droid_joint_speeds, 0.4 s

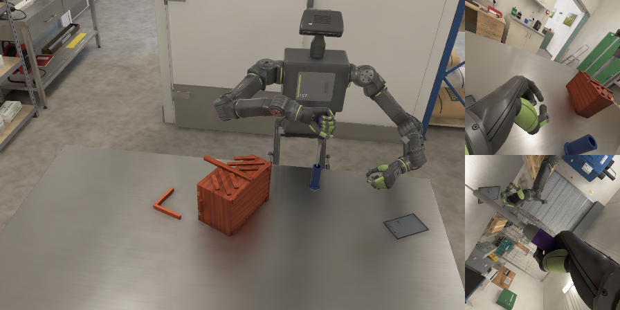R joints 81 33 -60 92 -71 37 66, 586 21 1169, 83 55 -13, -56 82 -9, 0, tips 35 63 103, 20 37 69, 5 36 68, -9 33 63, -22 38 55. L joints 26 46 -18 91 108 -56 15, 512 186 927, -16 -91 -39, -98 18 -1, 0, tips 18 -36 106, 18 -59 108, 6 -43 74, -10 -40 65, -22 -40 59. Torso joints 372. Base. Camera 1960 -254 2090, -80 -5 -60, -7 100 1

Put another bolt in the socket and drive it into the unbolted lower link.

[-0.18, 0.40, 0.29, -0.03, 0.34, 0.30, -0.38, 1.00, 0.000, 0.000, 0.000, 0.000, 0.000, 0.000, 0.000, 0.000, 0.000, 0.000, 0.000, 0.000, 0.000, 0.000, 0.000, 0.42, 0.06, -0.18, -0.23, -0.10, -0.54, -0.31, 1.00, 0.000, 0.000, 0.000, 0.000, 0.000, 0.000, 0.000, 0.000, 0.000, 0.000, 0.000, 0.000, 0.000, 0.000, 0.000, 0.000, 0.000, 0.000, 0.000]
